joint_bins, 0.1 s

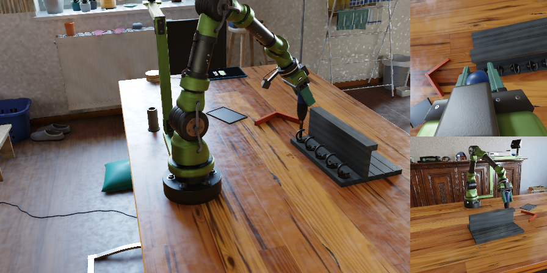R joints -14 13 16 115 -43 33 42, 428 178 923, 52 4 -85, 9 -100 1, 40. Camera -171 -1057 1447, 18 88 -44, 97 -22 -4

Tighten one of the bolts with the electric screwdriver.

128 128 128 129 128 128 129 0
